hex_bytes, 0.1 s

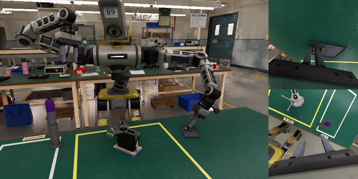R -308 96 839, 3 97 -24, -58 -18 -79, 52. L 304 451 865, -47 88 5, -12 0 -99, 13. Base. Camera 1234, 0 28 96, 100 1 0

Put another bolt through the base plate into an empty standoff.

8008008008008008008737D97F87A1800800800EC1800800800
